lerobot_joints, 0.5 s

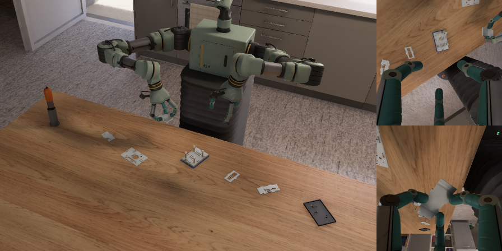R joints 88 46 -86 124 -111 88 81, 406 -115 124, 0 34 -94, -87 46 16, 41, tips 0 -31 133, 24 15 132, -23 15 132. L joints 112 43 -91 103 -97 107 -62, 458 160 276, -3 -23 -97, 0 -97 23, 78, tips 0 49 147, 40 -23 147, -40 -23 147. Torso joints 278. Base. Camera 1665 475 1158, -74 -28 -61, -39 92 4
{"right_j1.pos": 87.7, "right_j2.pos": 46.3, "right_j3.pos": -85.9, "right_j4.pos": 124.3, "right_j5.pos": -111.4, "right_j6.pos": 87.7, "right_j7.pos": 81.0, "right_grip.pos": 29, "right_thumb_x.pos": 0.0, "right_thumb_y.pos": -30.9, "right_thumb_z.pos": 133.1, "right_index_x.pos": 23.5, "right_index_y.pos": 14.8, "right_index_z.pos": 131.6, "right_middle_x.pos": -22.6, "right_middle_y.pos": 14.8, "right_middle_z.pos": 131.9, "left_j1.pos": 112.3, "left_j2.pos": 42.7, "left_j3.pos": -91.2, "left_j4.pos": 103.4, "left_j5.pos": -97.2, "left_j6.pos": 107.2, "left_j7.pos": -62.0, "left_grip.pos": 55, "left_thumb_x.pos": 0.0, "left_thumb_y.pos": 49.2, "left_thumb_z.pos": 147.1, "left_index_x.pos": 39.6, "left_index_y.pos": -23.1, "left_index_z.pos": 147.2, "left_middle_x.pos": -39.6, "left_middle_y.pos": -23.1, "left_middle_z.pos": 147.2, "t1.pos": 278.0, "forward.pos": 0.0, "left.pos": 0.0, "turn_left.pos": 0.0}

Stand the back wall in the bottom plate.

{"right_j1.pos": 66.8, "right_j2.pos": 52.7, "right_j3.pos": -69.9, "right_j4.pos": 125.1, "right_j5.pos": -101.3, "right_j6.pos": 66.7, "right_j7.pos": 120.4, "right_grip.pos": 18, "right_thumb_x.pos": 0.0, "right_thumb_y.pos": -23.8, "right_thumb_z.pos": 130.1, "right_index_x.pos": 20.5, "right_index_y.pos": 10.1, "right_index_z.pos": 129.6, "right_middle_x.pos": -20.3, "right_middle_y.pos": 10.4, "right_middle_z.pos": 130.2, "left_j1.pos": 97.9, "left_j2.pos": 35.3, "left_j3.pos": -83.0, "left_j4.pos": 114.6, "left_j5.pos": -98.0, "left_j6.pos": 88.2, "left_j7.pos": -36.5, "left_grip.pos": 39, "left_thumb_x.pos": 0.0, "left_thumb_y.pos": 36.7, "left_thumb_z.pos": 146.6, "left_index_x.pos": 32.2, "left_index_y.pos": -18.8, "left_index_z.pos": 146.5, "left_middle_x.pos": -32.2, "left_middle_y.pos": -18.8, "left_middle_z.pos": 146.5, "t1.pos": 281.3, "forward.pos": 0.0, "left.pos": 0.0, "turn_left.pos": 0.0}
